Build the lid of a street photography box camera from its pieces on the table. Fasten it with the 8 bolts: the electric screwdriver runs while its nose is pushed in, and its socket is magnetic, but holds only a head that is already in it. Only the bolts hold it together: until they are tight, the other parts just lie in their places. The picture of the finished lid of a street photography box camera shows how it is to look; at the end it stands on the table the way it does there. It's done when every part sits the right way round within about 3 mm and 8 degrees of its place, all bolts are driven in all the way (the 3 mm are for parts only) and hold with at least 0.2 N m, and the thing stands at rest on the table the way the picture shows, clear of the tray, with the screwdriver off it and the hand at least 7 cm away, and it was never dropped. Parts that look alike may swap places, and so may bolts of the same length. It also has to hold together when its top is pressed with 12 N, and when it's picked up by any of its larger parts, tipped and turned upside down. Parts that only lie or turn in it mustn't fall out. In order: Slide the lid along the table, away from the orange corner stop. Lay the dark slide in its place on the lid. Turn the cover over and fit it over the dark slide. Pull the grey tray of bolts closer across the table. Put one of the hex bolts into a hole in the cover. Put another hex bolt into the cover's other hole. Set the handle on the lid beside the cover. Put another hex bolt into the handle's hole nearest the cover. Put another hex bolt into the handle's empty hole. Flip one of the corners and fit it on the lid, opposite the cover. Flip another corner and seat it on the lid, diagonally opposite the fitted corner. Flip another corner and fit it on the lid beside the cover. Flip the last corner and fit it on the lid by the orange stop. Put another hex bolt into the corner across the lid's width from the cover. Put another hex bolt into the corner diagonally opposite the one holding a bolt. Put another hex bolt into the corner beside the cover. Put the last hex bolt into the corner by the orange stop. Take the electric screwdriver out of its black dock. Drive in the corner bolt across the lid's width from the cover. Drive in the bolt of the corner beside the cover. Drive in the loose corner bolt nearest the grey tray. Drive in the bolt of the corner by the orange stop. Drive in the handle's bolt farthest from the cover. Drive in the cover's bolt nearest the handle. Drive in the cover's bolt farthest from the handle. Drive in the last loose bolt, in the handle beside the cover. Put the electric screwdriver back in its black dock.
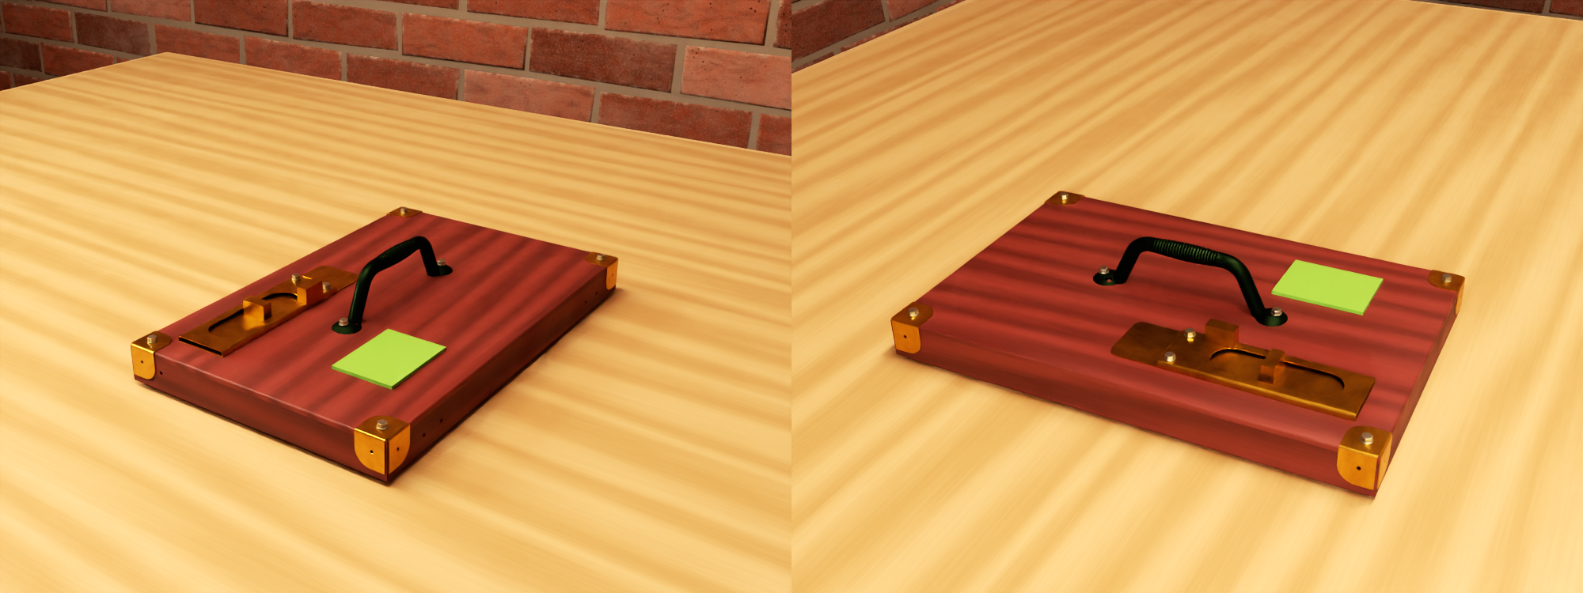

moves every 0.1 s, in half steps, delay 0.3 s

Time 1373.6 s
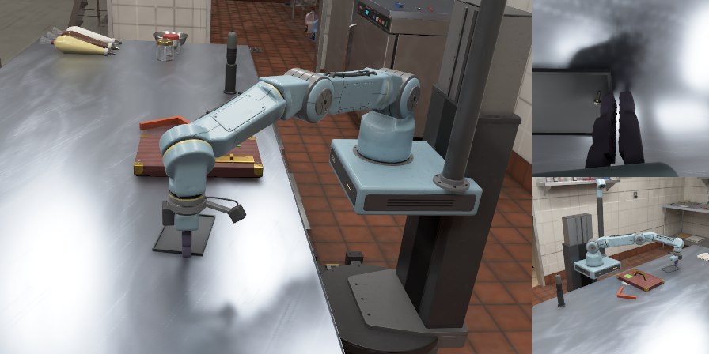C525 R474642465500600500515500401004e528581527

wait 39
R500500503
R499500504
R499500507
R498500509
R497500510
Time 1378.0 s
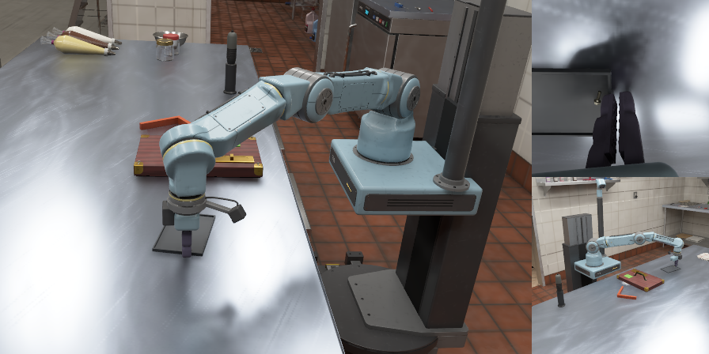C525 R474642466500600500515500401004e528580527

R498500509
R500500510
R498500512
R497500510
R498500509
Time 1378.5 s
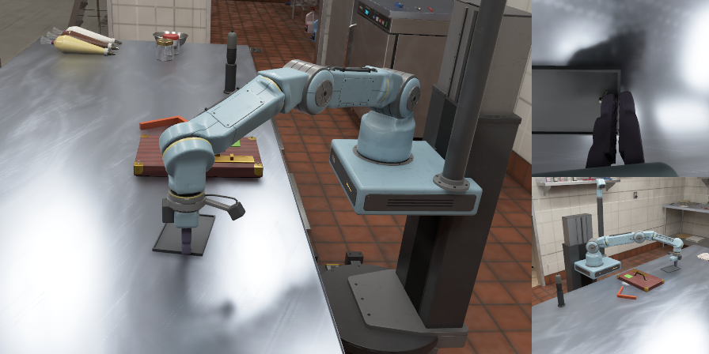C525 R474642468500600500514500401004e527576528

R500500510
R498500512
R498500509
R499500507
hold
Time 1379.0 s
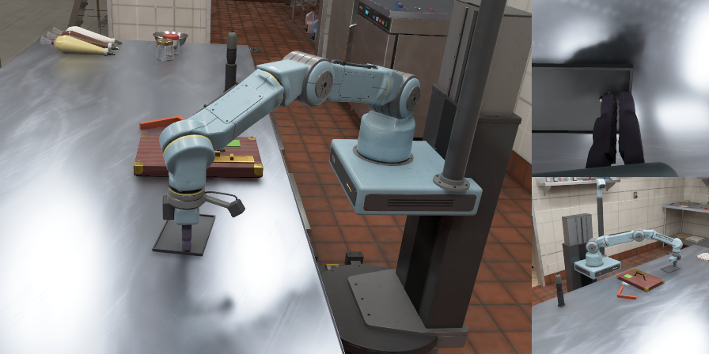C525 R474642471500600500515500401004e527572530

hold
hold
hold
hold
hold
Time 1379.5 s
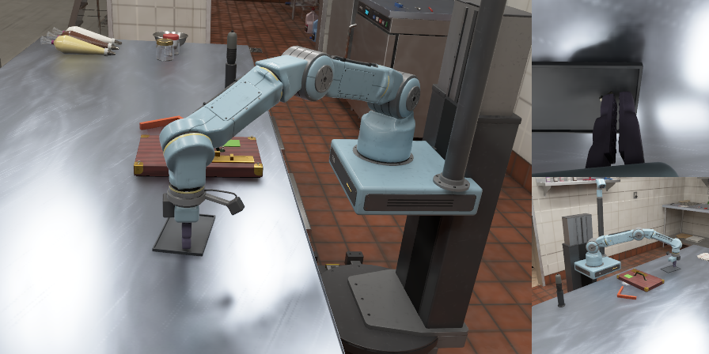C525 R473642472500600500514500401004e527570530

hold
hold
hold
hold
hold
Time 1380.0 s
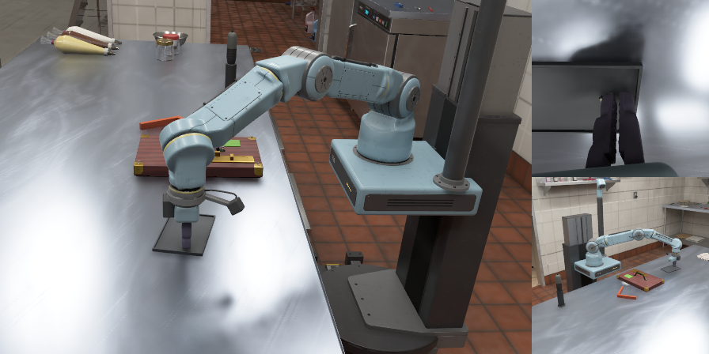C525 R473642472500600500515500401004e527570530

hold
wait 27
R500498500
R501490498
R500484497
R500486500500504497500
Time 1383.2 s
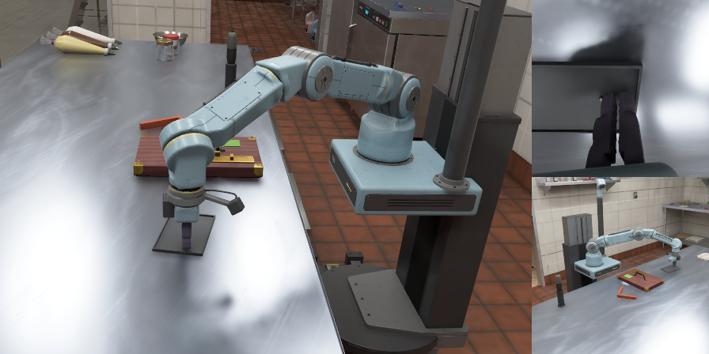C525 R473642472500600500514500401004e527570530

R502488504501510493500
R505482509500518490500
R509472515502522488504
R512460520501526486500
R514454524498530483505
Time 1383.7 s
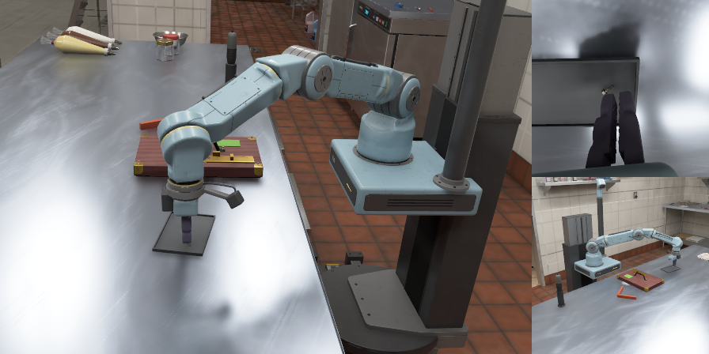C525 R474638473503600500509500400004e527570531

R516450528497532482500
R516448528497532482503
R519446528497530482500
R517446529497530482503
R519444531495532483500
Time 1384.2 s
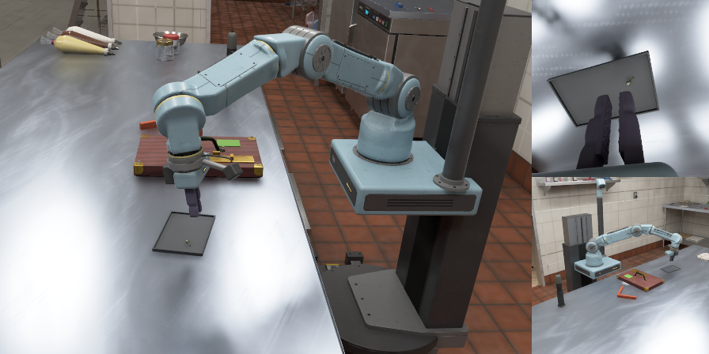C525 R478626479517598496482499402012e526561536

R517446529493530484500
R517444529493530484500
R516446528493532484500
R517446527490530484500
R517446527489530486504
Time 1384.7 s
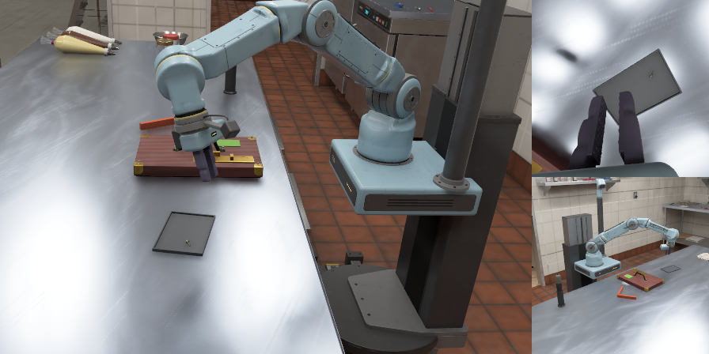C525 R482611487530594483454499411015e527545546

R515448525489530486500
R514452524490530487500
R511460522489528488500
R510470516489522491504
R505484509492516494504
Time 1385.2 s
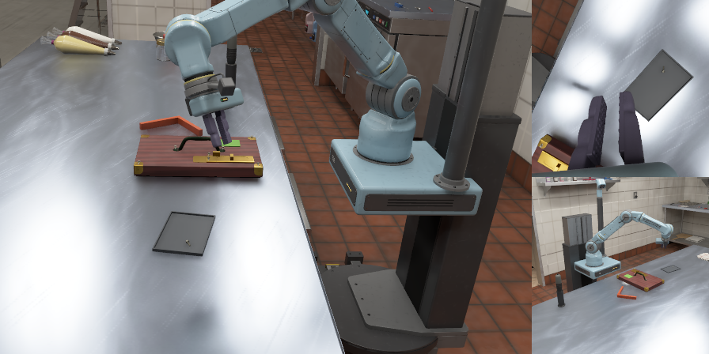C525 R487597494535587465430500429015e532531557

R502492504495510496496
R500496503498506499500
hold
hold
hold
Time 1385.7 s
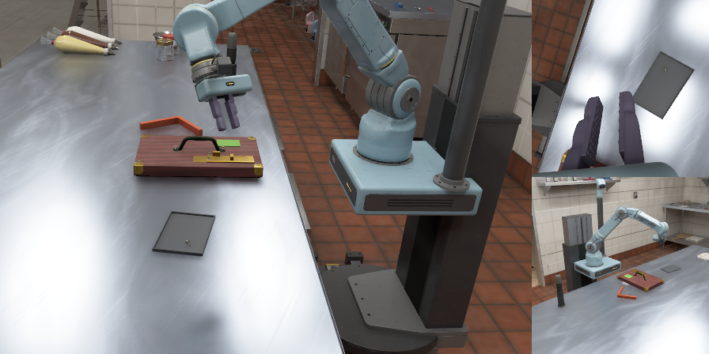C525 R489591497533582453419500442015e536523564

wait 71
R500502497
R497512495497500497500
R490526490494500495500
R482546480491502492500
R477562471488502493500
R473572463488502493500
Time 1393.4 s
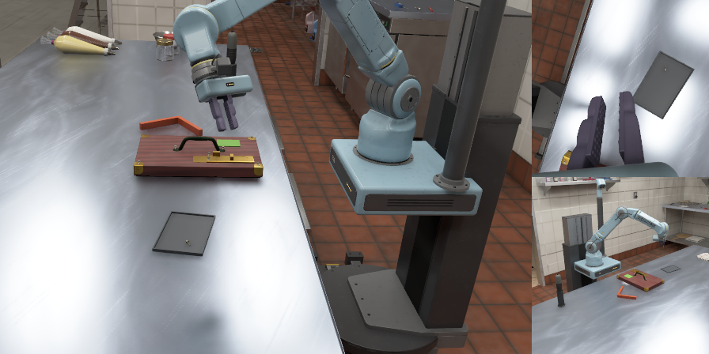C525 R489592497533581452418500442015e535523564

R470576460488502493500
R470580460486504491500
R470582460486504491500
R472582462486504491500
R473582463486502491500
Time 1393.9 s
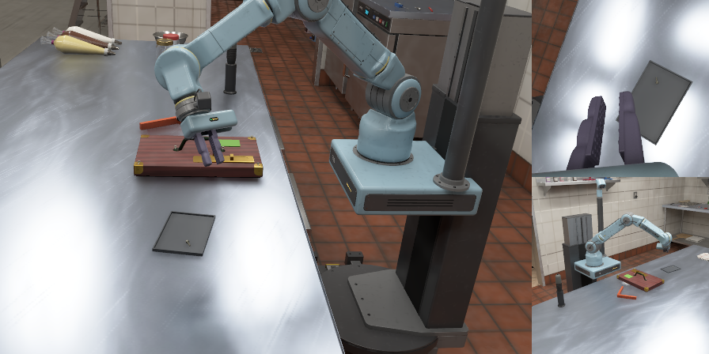C525 R482608489538574444417500444015e524537559

R474576469488502493500
R477568471488504493500
R484550479489504494500
R490530487491502495500
R495512493
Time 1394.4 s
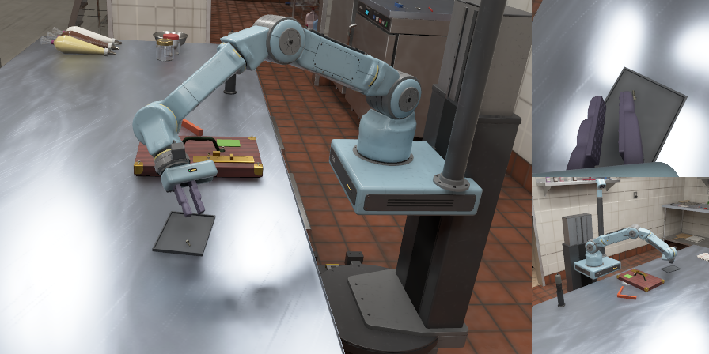C525 R474631479542563435416500446015e511561555

R497504497
hold
hold
hold
hold
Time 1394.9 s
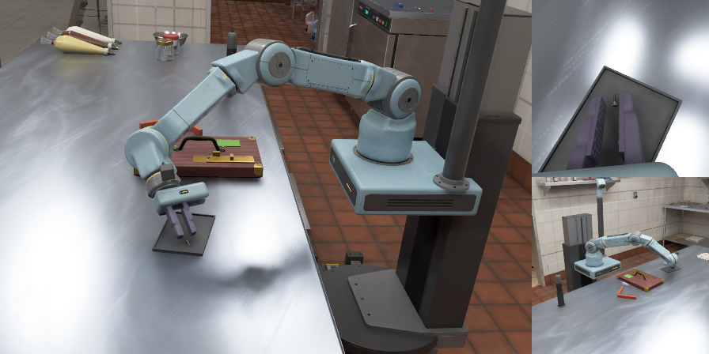C525 R472638475543557430415500447015e508571554

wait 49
R500500500500500500495
R504502501500502500500
R506506502
R506508502500502500500
R504508501500502500500
R504506501
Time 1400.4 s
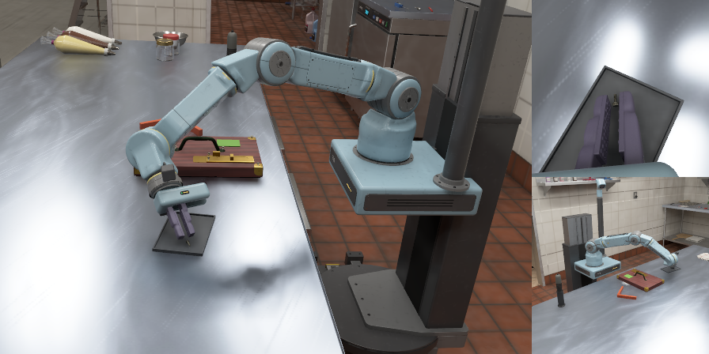C525 R472639475543557430415500448010e508571554

R501508498
hold
R500502500
hold
hold
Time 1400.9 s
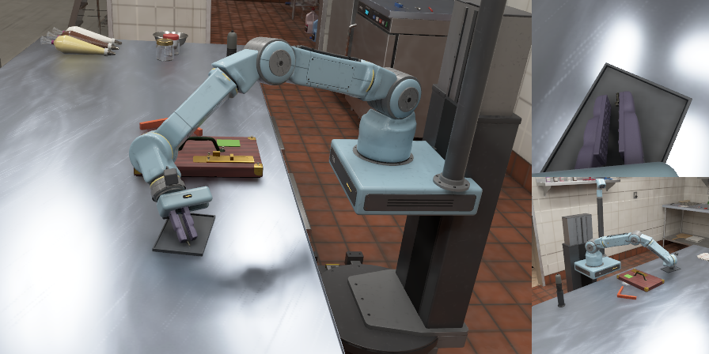C525 R473641475542557430414500449010e508570554

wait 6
R500502500
R500504500
R500504500
R500500500
hold
hold
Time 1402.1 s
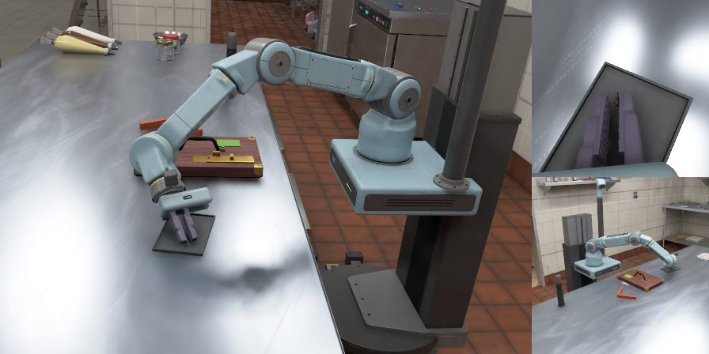C525 R473641475542557430414500449010e508571554

hold
hold
hold
hold
hold
hold
hold
hold
hold
hold
hold
hold
hold
hold
hold
hold
hold
hold
hold
hold
hold
hold
hold
hold
hold
hold
hold
hold
hold
hold
hold
hold
hold
hold
hold
hold
hold
hold
hold
hold
hold
hold
hold
hold
hold
hold
hold
hold
hold
hold
hold
hold
hold
hold
hold
R499500502500500500489
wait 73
R500494500
R500480500
R500470503503504500500
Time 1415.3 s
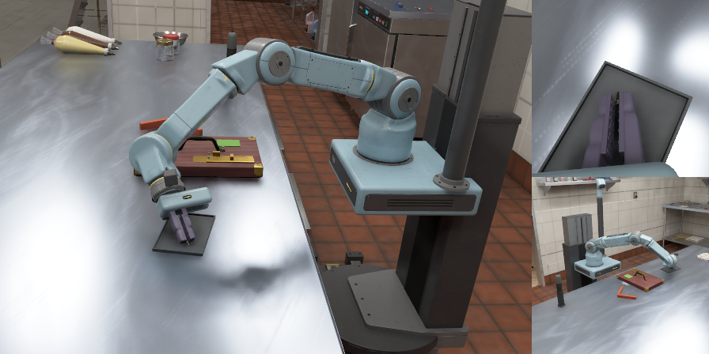C525 R473641476542557430414500449006e508571554

R498466509506512502500
R495470516509520505500
R489478530512526507500
R484484541515530507500
R481486552516534505500
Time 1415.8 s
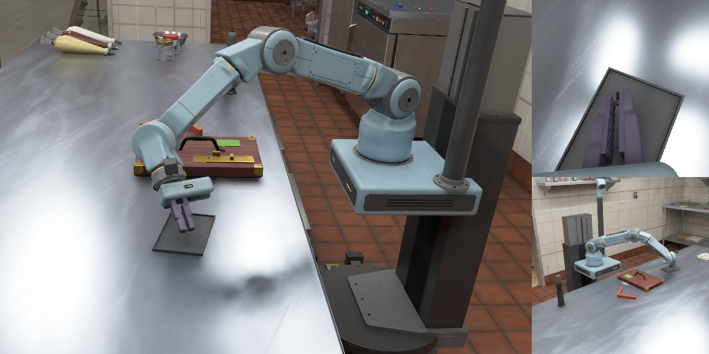C525 R473635477537560429411500454006e509565555

R480488556517534504500
R479490558517534504500
R479490558517534504500
R478490562517534501500
R477492566518534500500
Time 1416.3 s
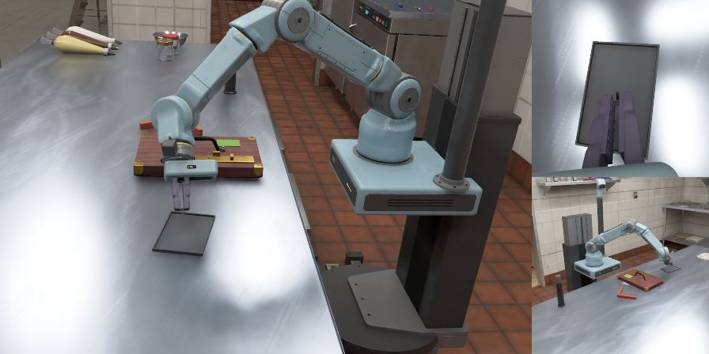C525 R468631490512571431402500483006e516547559

R477492566518532500500
R477492564518534500500
R477494566518534497500
R477496566517534495500
R476496568517534495500
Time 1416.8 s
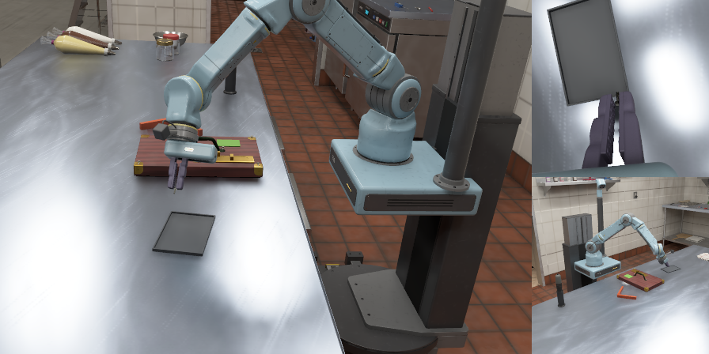C525 R462628507491582443401500515006e524536561

R476496568518534494500
R474496569516532493500
R476496568515532491500
R476496568515534491500
R475496565516534490500
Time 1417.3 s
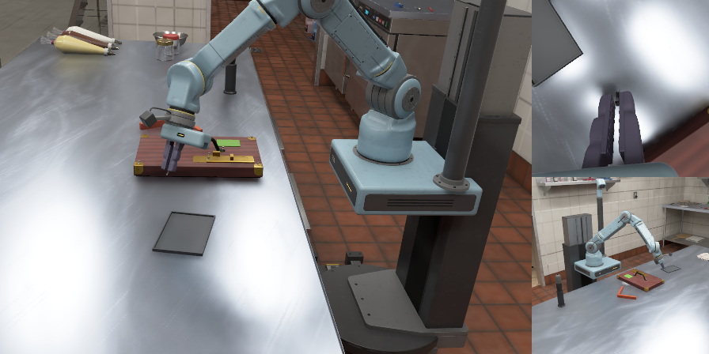C525 R455627526480590462411500545006e529532558

R474496567514534489500
R474498567513534487500
R473496568513534487500
R473498568513534487500
R474500567510534488500
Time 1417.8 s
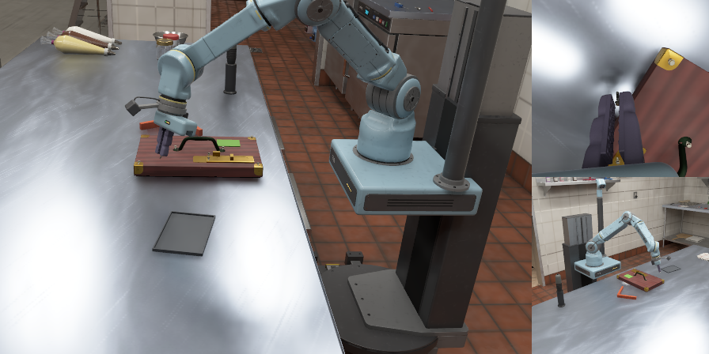C525 R449626545480596481430500571006e529535555

R475502565509532486500
R477502566508532484500
R479502568508534484500
R479502568507534485500
R477502566505532484500
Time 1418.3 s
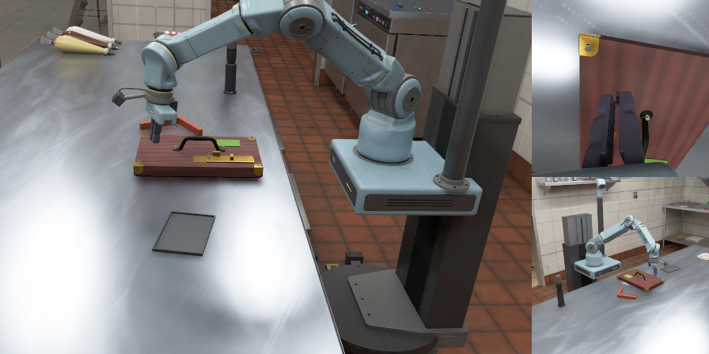C525 R442625563490599496456499590006e523542555

R477502564503532484500
R476502561503534484500
R479502558501534483500
R481506555501532483500
R484506549500532484500
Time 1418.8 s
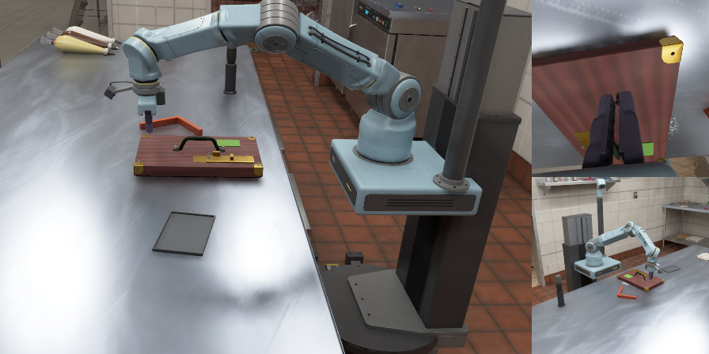C525 R436626582505600501487499599006e511552563

R486508540499530486500
R489512530499526486500
R493514518499518489500
R497522507499510494500
R499524502498504499500
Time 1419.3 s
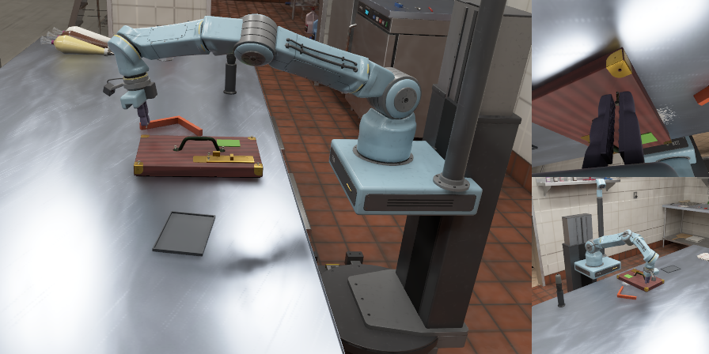C525 R431627595520598498516499599006e500564577

R500514497
R500504500
hold
hold
hold
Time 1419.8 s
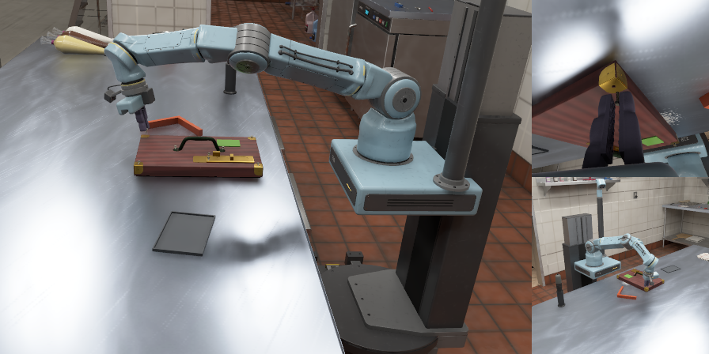C525 R431632596524597495523499597006e497570582

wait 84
R497504497502500501500
R495506496
R498506496
R498504499
R498504499
R499504502
R502504501
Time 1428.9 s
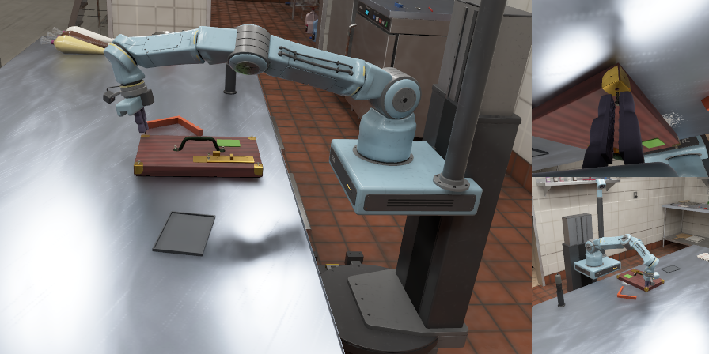C525 R430633596523597496523499597006e497571581

R500504500
R498504499
R499504502
R499504502
R500504500
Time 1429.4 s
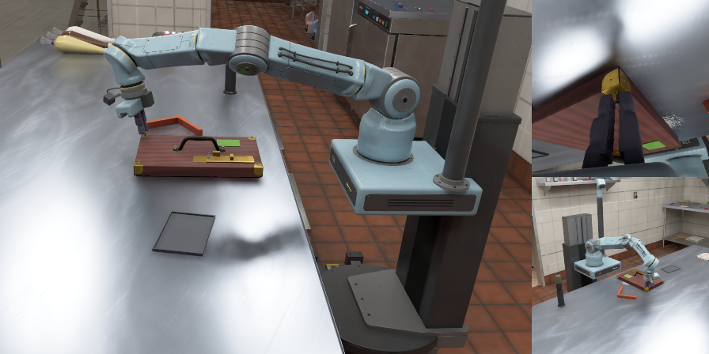C525 R430634595523597496523499597006e497572581

R501504498
R501504498
R498504499
R497506500499500502500
R500500500500500500500
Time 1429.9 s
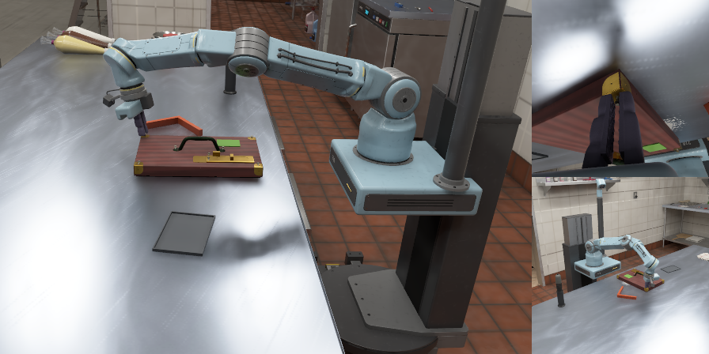C525 R430635596523597496523499597006e497573581

hold
hold
hold
hold
hold
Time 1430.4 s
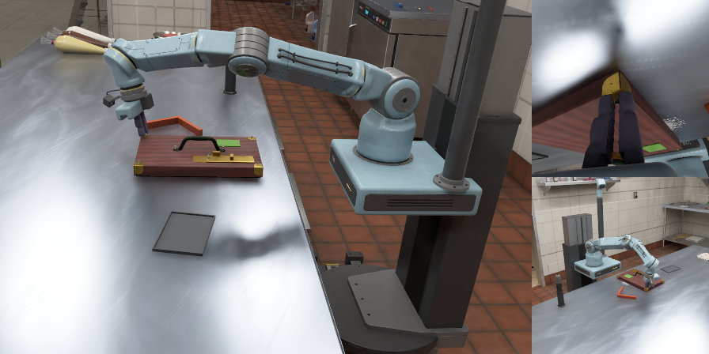C525 R430635596523597496523499597006e497573581

hold
hold
hold
hold
hold
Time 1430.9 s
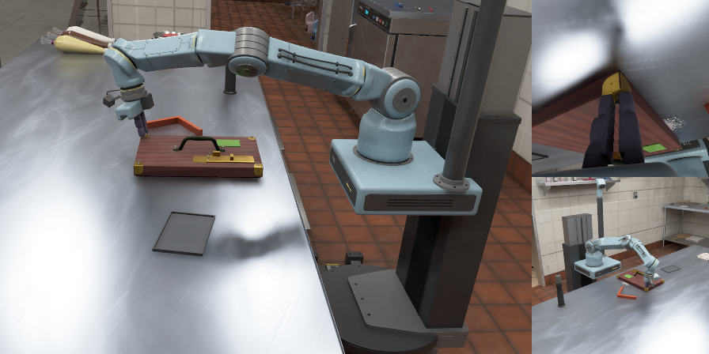C525 R430635596523597496523499597006e497573581

hold
hold
hold
hold
hold
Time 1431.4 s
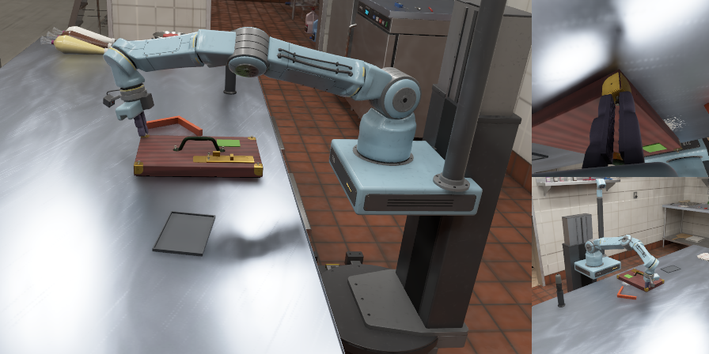C525 R430635596523597496523499597006e497573581

hold
hold
hold
hold
hold
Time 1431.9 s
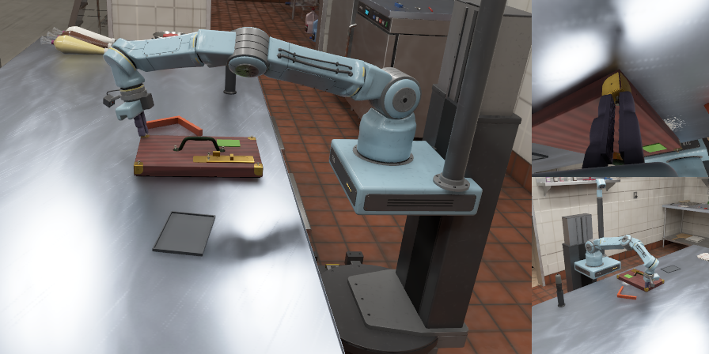C525 R430635596523597496523499597006e497573581

hold
hold
hold
hold
hold
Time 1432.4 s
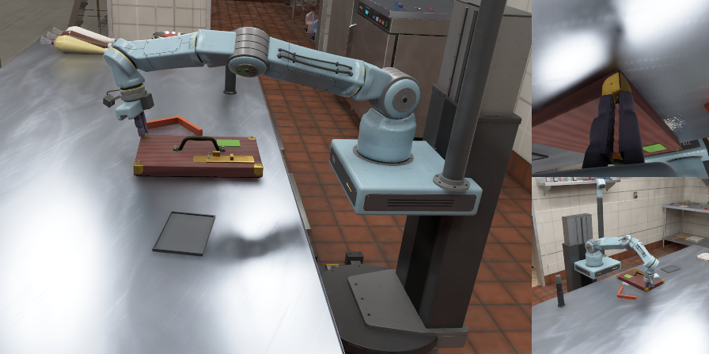C525 R430635596523597496523499597006e497573581

hold
hold
hold
hold
hold
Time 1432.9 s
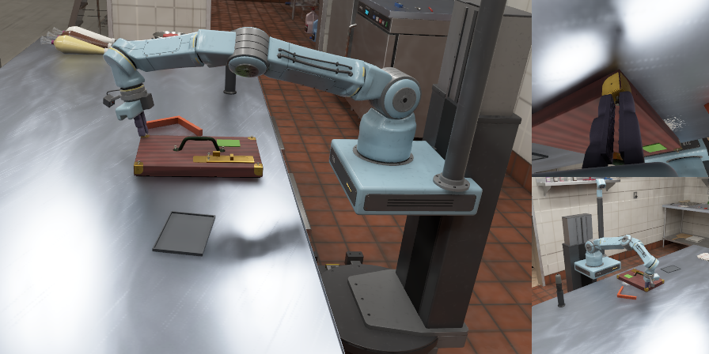C525 R430635596523597496523499597006e497573581

hold
hold
hold
hold
hold
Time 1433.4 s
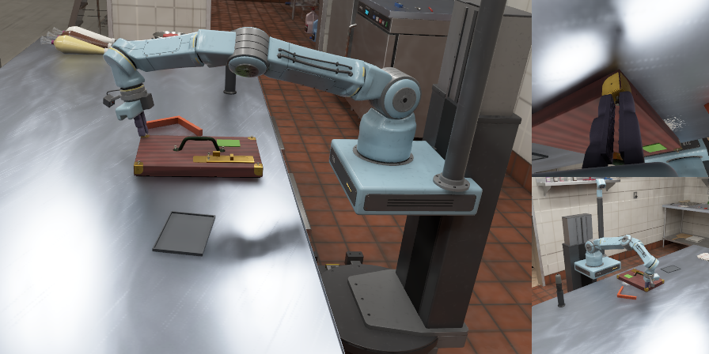C525 R430635596523597496523499597006e497573581

hold
hold
hold
hold
hold
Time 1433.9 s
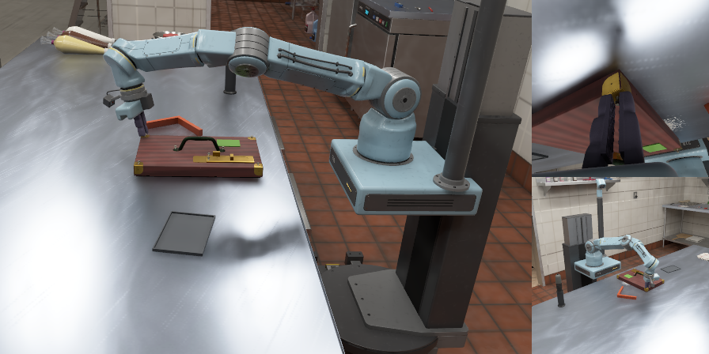C525 R430635596523597496523499597006e497573581

hold
hold
hold
hold
hold
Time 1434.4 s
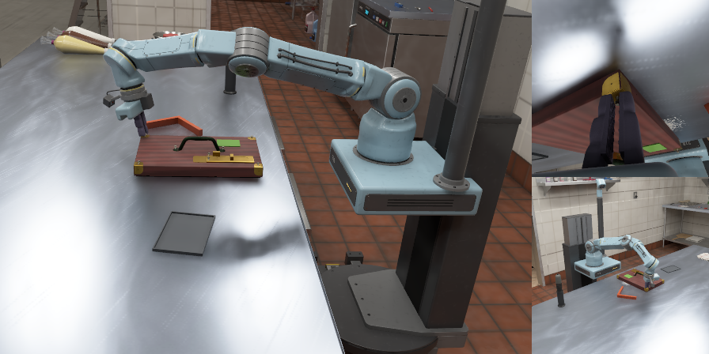C525 R430635596523597496523499597006e497573581

hold
hold
hold
hold
hold
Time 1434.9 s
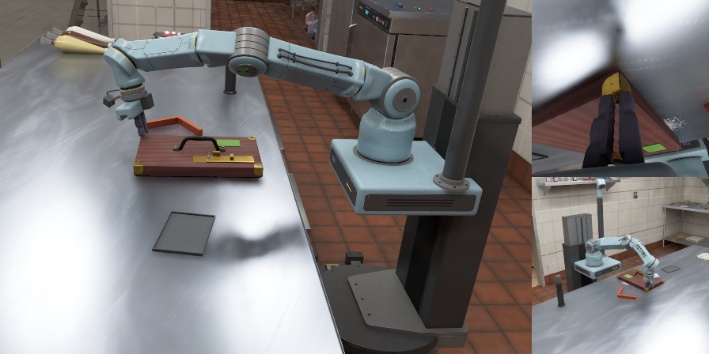C525 R430635596523597496523499597006e497573581

hold
R498500499499500502500
R498502499
hold
R498504499
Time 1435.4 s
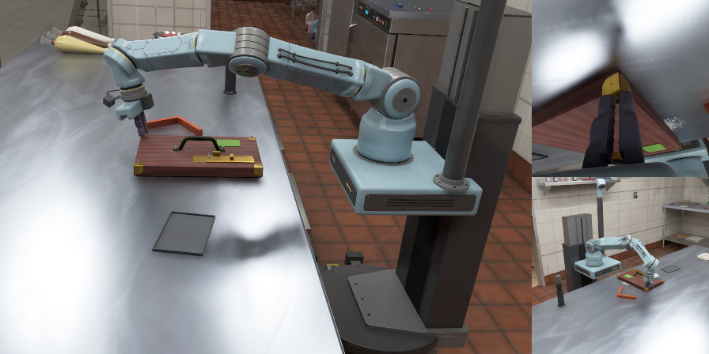C525 R430635596523597496523499597006e497573581

R500504500
hold
hold
hold
R501504498
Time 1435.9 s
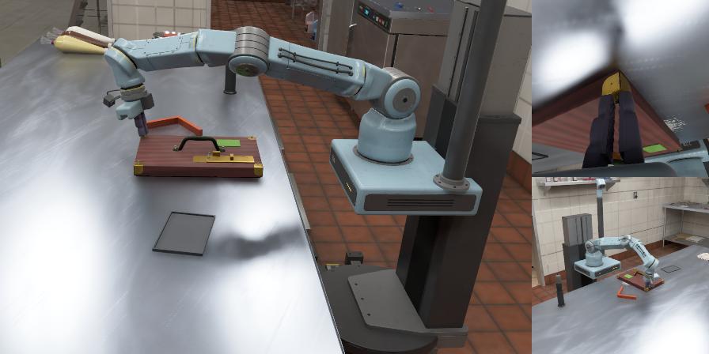C525 R430635596523597495523499597006e497572581

hold
R500502497
R500504497
R501504498
hold
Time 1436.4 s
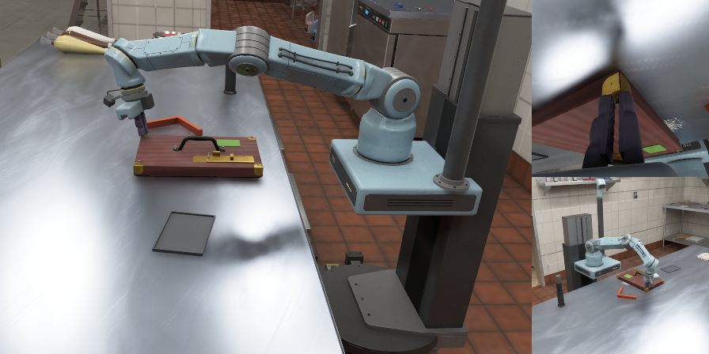C525 R430635596522597495523499597006e497572581

hold
hold
hold
hold
hold
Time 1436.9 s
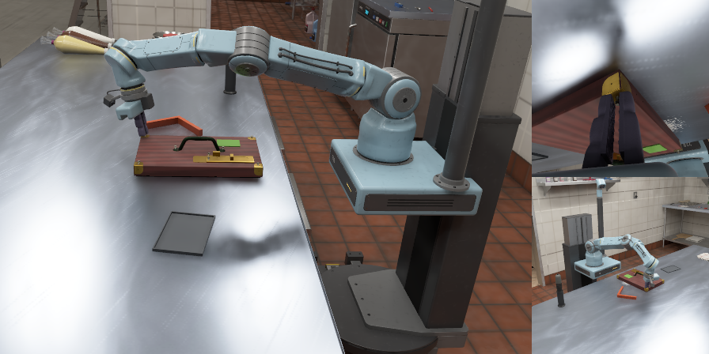C525 R430635596522597496523499597006e497572581

hold
hold
hold
hold
hold
